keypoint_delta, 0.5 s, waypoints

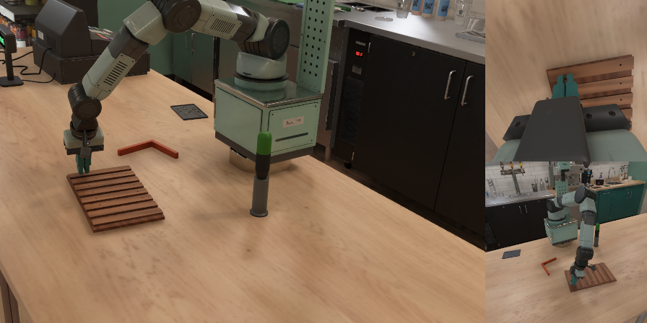R -396 692 1433, -14 95 28, 90 0 45, 6. Camera 736, 2 41 91, 100 -6 0

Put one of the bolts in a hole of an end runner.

R500509500504499502494499497
